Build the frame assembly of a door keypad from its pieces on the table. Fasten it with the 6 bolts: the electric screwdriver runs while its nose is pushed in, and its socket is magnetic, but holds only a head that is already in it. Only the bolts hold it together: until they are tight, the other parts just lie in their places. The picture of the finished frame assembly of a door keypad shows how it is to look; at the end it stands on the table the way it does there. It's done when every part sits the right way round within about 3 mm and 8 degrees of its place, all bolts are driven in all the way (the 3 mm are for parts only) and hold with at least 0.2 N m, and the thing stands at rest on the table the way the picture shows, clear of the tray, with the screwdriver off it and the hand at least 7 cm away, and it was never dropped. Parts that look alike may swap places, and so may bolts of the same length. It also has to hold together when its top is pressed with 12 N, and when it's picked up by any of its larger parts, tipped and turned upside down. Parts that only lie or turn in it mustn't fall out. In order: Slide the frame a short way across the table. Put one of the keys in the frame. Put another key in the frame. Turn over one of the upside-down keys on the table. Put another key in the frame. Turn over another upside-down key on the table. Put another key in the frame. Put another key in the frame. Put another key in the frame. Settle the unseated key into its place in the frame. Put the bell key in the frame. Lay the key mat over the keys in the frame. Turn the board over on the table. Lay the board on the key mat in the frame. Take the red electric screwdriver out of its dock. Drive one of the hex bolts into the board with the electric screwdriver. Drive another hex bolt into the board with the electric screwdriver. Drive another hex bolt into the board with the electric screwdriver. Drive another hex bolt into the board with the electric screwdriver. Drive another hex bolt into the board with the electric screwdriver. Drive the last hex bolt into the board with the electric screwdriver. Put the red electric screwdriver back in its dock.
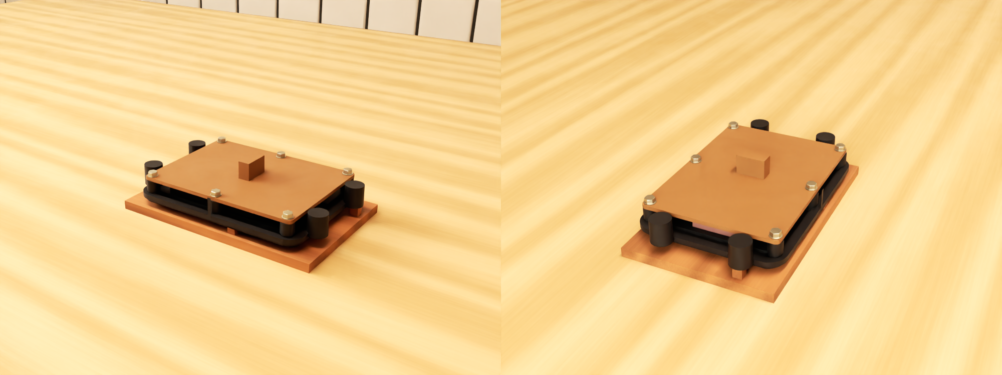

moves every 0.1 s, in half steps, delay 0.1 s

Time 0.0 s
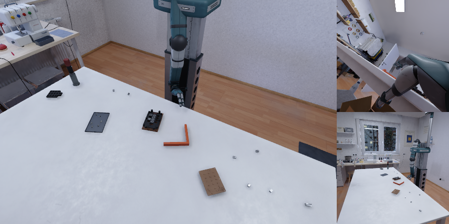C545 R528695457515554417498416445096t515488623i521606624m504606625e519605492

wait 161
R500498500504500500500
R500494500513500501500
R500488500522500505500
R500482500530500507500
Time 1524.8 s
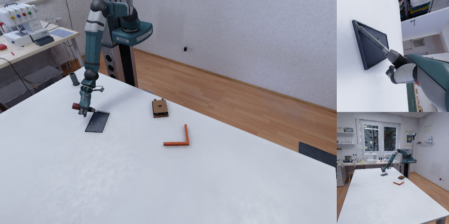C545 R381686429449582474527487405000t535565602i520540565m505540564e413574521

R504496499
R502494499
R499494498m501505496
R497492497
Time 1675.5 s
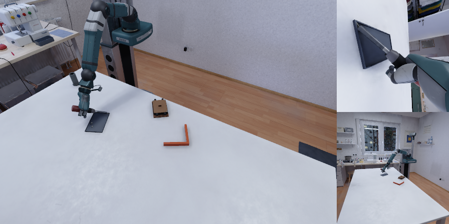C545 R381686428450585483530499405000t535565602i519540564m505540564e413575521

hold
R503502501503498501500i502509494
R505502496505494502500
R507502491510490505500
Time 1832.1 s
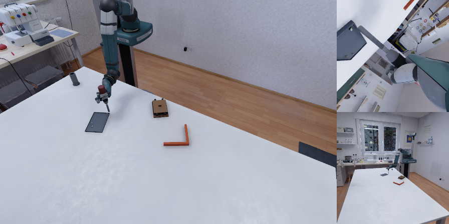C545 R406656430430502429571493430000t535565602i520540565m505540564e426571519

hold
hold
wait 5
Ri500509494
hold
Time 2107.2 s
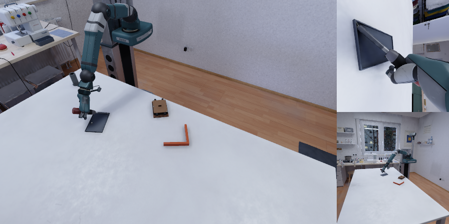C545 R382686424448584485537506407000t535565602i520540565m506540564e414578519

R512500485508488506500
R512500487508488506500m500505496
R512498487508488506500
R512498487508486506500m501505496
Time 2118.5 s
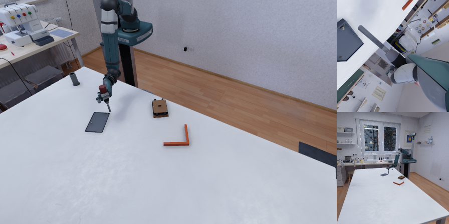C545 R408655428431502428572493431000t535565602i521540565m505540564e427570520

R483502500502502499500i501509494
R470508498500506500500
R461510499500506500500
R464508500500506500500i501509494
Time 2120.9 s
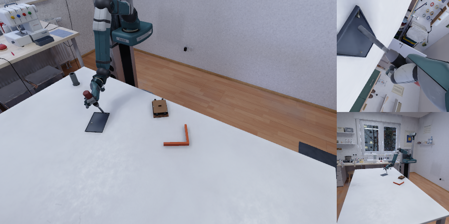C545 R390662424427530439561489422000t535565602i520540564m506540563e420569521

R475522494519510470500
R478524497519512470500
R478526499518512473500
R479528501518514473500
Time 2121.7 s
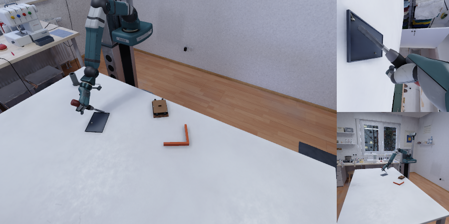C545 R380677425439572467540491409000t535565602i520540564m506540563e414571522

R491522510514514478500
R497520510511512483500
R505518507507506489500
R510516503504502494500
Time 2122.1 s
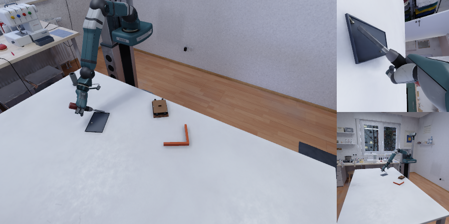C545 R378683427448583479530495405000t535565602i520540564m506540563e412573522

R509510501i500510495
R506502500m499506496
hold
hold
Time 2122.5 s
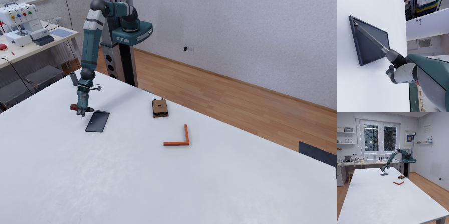C545 R379685428449584481529496404000t535565602i519540565m505541564e412574521

hold
Rm501505496
Ri502509494
Rm501505495
hold
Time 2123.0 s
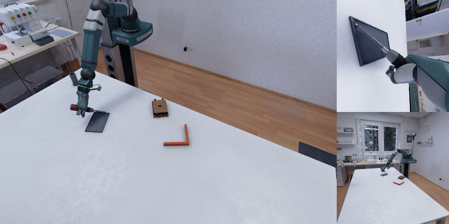C545 R379685428449584481529496404000t535565602i520540565m505541564e412574521

hold
hold
Ri502509494
hold
hold
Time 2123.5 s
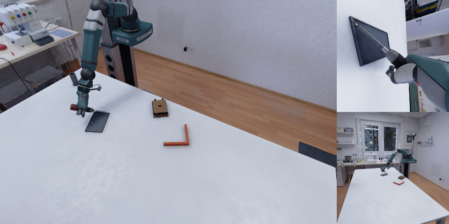C545 R379685428449584481529496404000t535565602i520540565m505540564e412574521

hold
hold
Rm500505496
Ri501509494
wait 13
Ri500509494
hold
hold
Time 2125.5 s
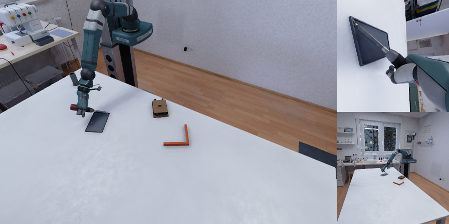C545 R379685428449584481529496404000t535565602i520540565m505540564e412574521

hold
hold
Ri502509494
hold
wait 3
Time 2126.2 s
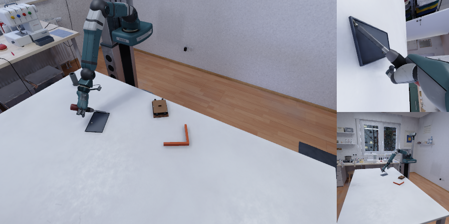C545 R379685428449584481529496404000t535565602i520540564m505540564e412574521

R504502499502500499500
R506504498504500499500
R508504499
R508500499
R507498502499500498500
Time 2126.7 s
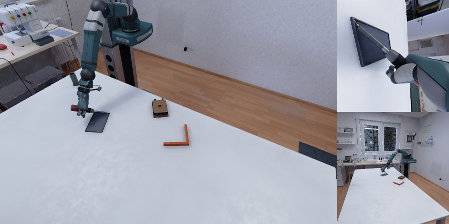C545 R380686428449584482530497405000t535565602i520540564m505540564e413575521

R507500502
R506502500500498500500
R504504501
hold
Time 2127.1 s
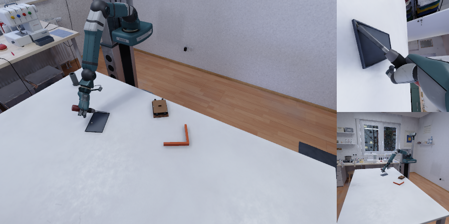C545 R381686428450584481530497405000t535565602i520540564m505540564e413575521

R503502503
hold
R504502501503498501500
R506500492508494504500
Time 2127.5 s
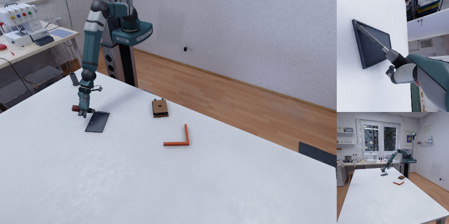C545 R381686428450585482530497405000t535565602i520540564m505540564e413575521

R506500487510490505500
R507498485511488507500
R508498487510488505500
R508496487510490505500
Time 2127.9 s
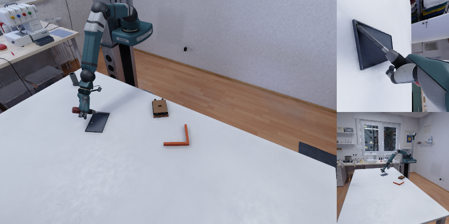C545 R382686425448584484535504407000t535565602i520540564m505540564e414577520

R510496486510488505500
R511496483508488506500
R512498485508488506500
R512498485508488506500
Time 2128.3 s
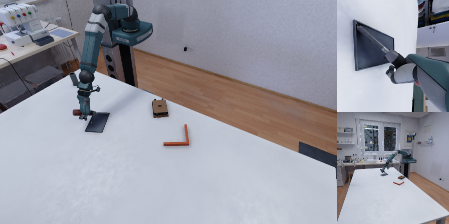C545 R383686422446583486542513410000t535565602i520540564m505540564e415580519

R512498485506488506500
R512498485506488506500
R512498485506488504500
R512496487506488504500
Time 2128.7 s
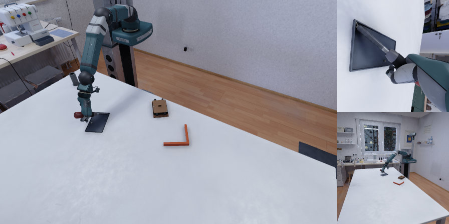C545 R385686418443581486550520416000t535565602i520540564m505540564e416583517

R512496487505488507500
R512498487504488505500
R514498487504488505500m500505495
R514498487504488505500
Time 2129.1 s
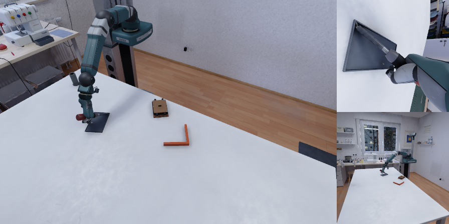C545 R388685415441579484556527422000t535565602i520540564m505540564e418586516

R515498488504488505500
R513496489504488505500
R510498492502490506500
R505500496
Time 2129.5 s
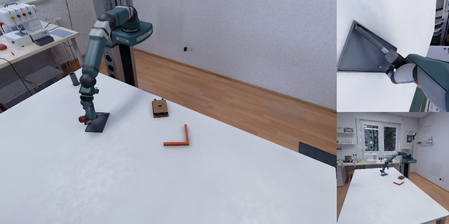C545 R391685412438577481562532429000t535565602i520539564m505540564e420590515

hold
hold
Ri502510495
Rm501505495
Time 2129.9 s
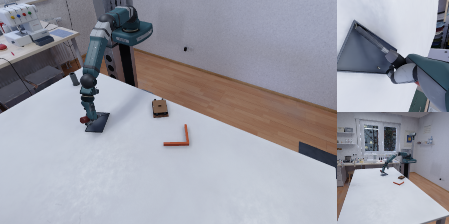C545 R392685411438576480563534430000t535565602i520539564m505540564e420590515

hold
hold
Rm501504495
hold
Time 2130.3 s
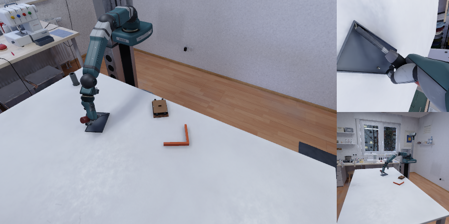C545 R392685411438576480564534431000t535565602i520540565m505540564e420591515

hold
hold
hold
hold
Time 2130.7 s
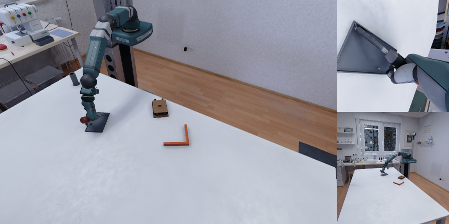C545 R392685411438576480564534431000t535565602i520540565m506540564e420591515

hold
hold
hold
hold
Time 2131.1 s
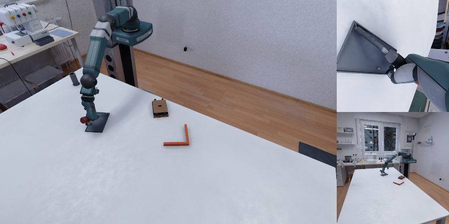C545 R393685411438576480564534431000t535565602i520540565m506540564e420591515

hold
hold
hold
hold
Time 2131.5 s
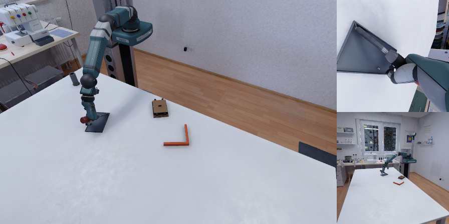C545 R393685411438576480564534431000t535565602i520540565m506540564e420591515

hold
hold
hold
hold
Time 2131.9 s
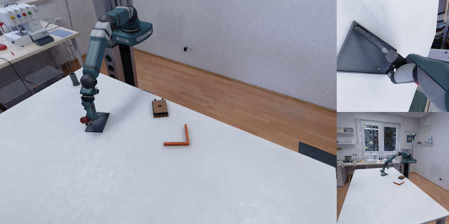C545 R393685411438576480564534431000t535565602i520540565m506540564e420591515

hold
hold
Ri501510495
hold
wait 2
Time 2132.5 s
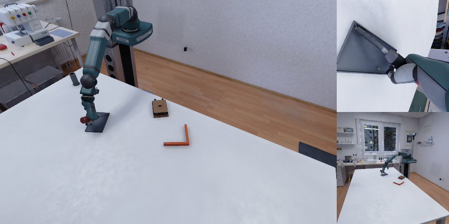C545 R392685411438576480564534431000t535565602i520540565m506540564e420591515

hold
Ri502510495
Rm500504494
hold
hold
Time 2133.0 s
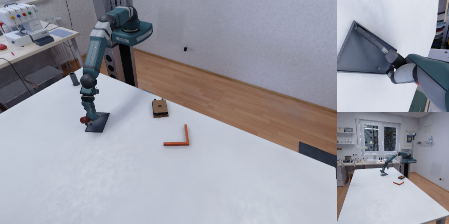C545 R392685411438576480564534431000t535565602i520540565m505540564e420591515

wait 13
Rm501504495
hold
hold
hold
hold
Ri502510495
hold
hold
hold
hold
hold
hold
hold
hold
hold
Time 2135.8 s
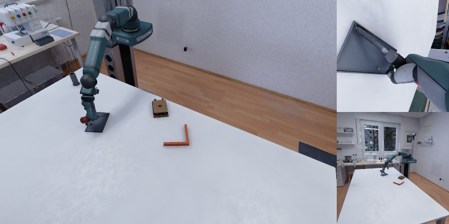C545 R393684411438576480564534431000t535565602i520540565m506540564e420591515

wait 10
Rm500503494
hold
hold
hold
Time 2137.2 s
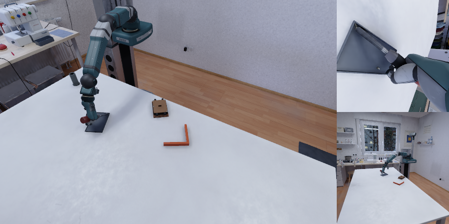C545 R393684411438576480564534431000t535565602i520539565m505540563e420591515

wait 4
Rm501504495
hold
hold
hold
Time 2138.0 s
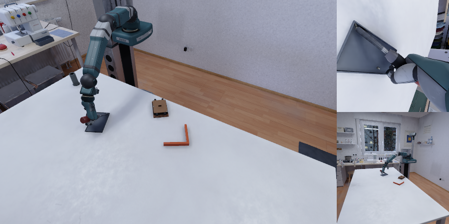C545 R392684411438576480564534431000t535565602i520539565m506540563e420591515

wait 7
Ri501510496
hold
R494500502
hold
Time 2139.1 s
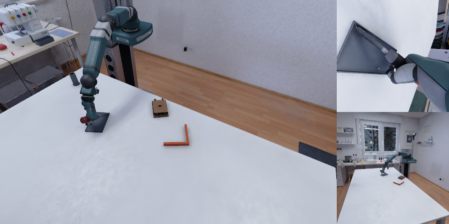C545 R392684411438576480564534431000t535565602i520540565m506540564e420591515

hold
R494498502
Ri502510495
R494500500
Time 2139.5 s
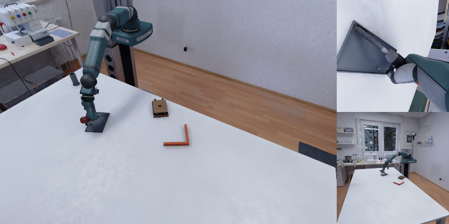C545 R392684411438576480564534431000t535565602i520540565m506540564e420591515

hold
hold
Rm500503495
hold
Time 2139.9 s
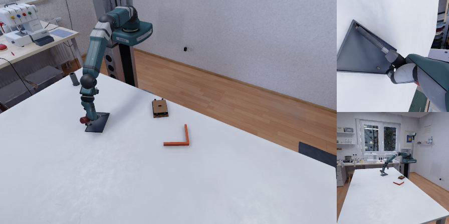C545 R392684411438576480564534431000t535565602i520540565m506540564e420591515

hold
hold
hold
hold
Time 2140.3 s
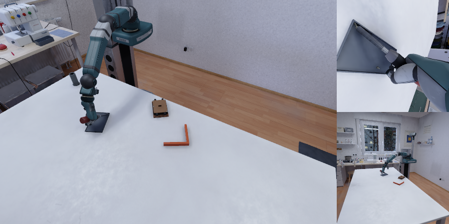C545 R392685411438576480563534431000t535565602i520540565m505540564e420591515

hold
hold
hold
hold
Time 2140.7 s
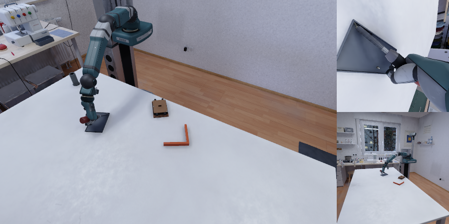C545 R392685411438576480563534430000t535565602i520540565m505540564e420591515

hold
hold
hold
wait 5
Ri501510494m501504494
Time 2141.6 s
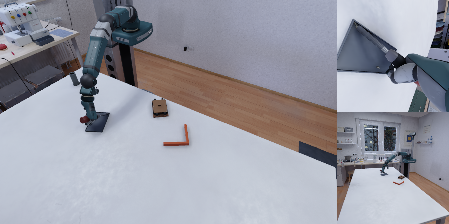C545 R392685411438576480563534430000t535565602i520540565m505540564e420591515

hold
hold
hold
hold
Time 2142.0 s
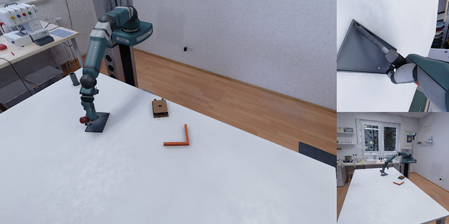C545 R392685411438576480563534430000t535565602i520539564m506540563e420591515

hold
Rm500504495
hold
hold
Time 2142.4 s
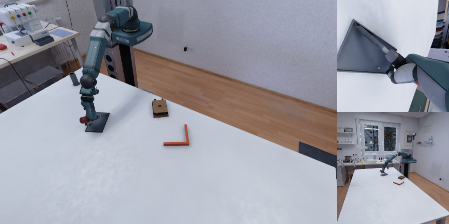C545 R392685411438576480563534430000t535565602i520539564m506540563e420591515

hold
hold
Ri502510495
hold
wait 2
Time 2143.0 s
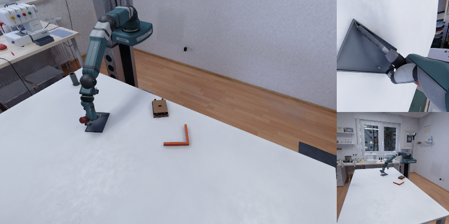C545 R392685411438576480563534430000t535565602i520539565m505540563e420591515

hold
hold
Ri501510495
hold
Rm500505496
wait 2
